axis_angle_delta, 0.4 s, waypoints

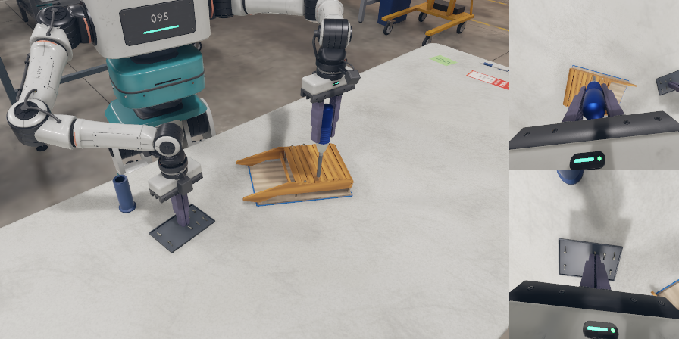R 474 -120 15, 2 0 -100, -27 96 0, 2. L 568 248 218, 1 0 -100, 3 -100 0, 37. Base. Camera 1227 -339 809, -67 39 -63, 51 86 0

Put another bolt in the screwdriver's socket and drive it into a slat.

right position: 0.0 0.0 0.0; gripper: 0.0
left position: -0.1 0.0 0.2; gripper: 2.7
base: 0.0 0.0 0.0
